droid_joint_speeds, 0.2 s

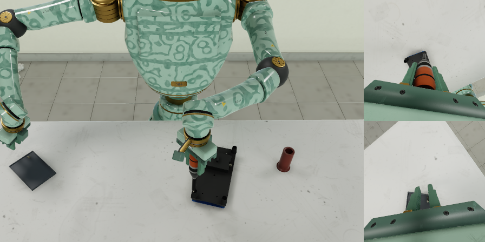R joints 80 80 -104 91 93 -85 158, 360 -584 822, -14 -32 -94, -92 39 1, 19. L joints 87 9 -79 67 115 -116 46, 562 42 959, 0 0 -100, -75 -66 0, 37. Torso joints 324. Base. Camera 1160 -12 1772, -69 2 -72, 1 100 1

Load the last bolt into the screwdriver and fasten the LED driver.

[-0.11, -0.10, -0.03, -0.15, -0.04, 0.17, -0.07, 0.85, 0.00, 0.00, 0.00, 0.00, 0.00, 0.00, 0.00, 1.00, 0.000, 0.000, 0.000, 0.00]
